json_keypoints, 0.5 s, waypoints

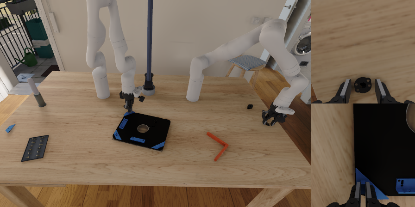R 264 -109 57, 0 0 -100, 97 -26 0, 7. L 316 771 27, 0 0 -100, -20 -98 0, 39. Camera 1072 28 783, -77 2 -64, 0 100 4
{"right": {"points": [264.4, -108.7, 177.1, 251.5, -105.1, 57.1, 277.1, -112.0, 57.1]}, "left": {"points": [316.8, 771.4, 146.8, 310.4, 742.3, 26.8, 322.1, 800.6, 26.8]}}

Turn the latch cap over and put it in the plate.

{"right": {"points": [265.0, -108.2, 176.6, 254.6, -106.0, 56.7, 274.0, -111.2, 56.6]}, "left": {"points": [316.8, 771.9, 144.8, 310.4, 742.8, 24.8, 322.2, 801.1, 24.8]}}
